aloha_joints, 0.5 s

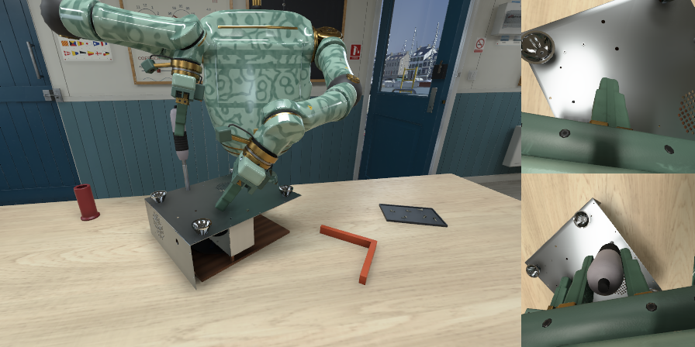R joints 106 51 -106 133 -136 110 -49, 371 -232 259, 13 -21 -97, -99 -12 -10, 31. L joints 66 -3 -75 52 104 -69 148, 510 -139 123, -6 -60 -80, -100 8 1, 0. Torso joints 362. Base. Camera 980 -120 364, -93 13 -35, 14 99 -1
[1.157, -0.054, -1.302, 0.909, 1.817, -1.204, 2.580, 0.00, 1.849, 0.887, -1.847, 2.328, -2.367, 1.927, -0.863, 0.28, 0.362, 0.000, 0.000, 0.000]

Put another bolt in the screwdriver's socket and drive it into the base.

[1.156, -0.055, -1.305, 0.905, 1.813, -1.204, 2.580, 0.00, 1.849, 0.896, -1.847, 2.346, -2.383, 1.923, -0.848, 0.19, 0.362, 0.000, 0.000, 0.000]
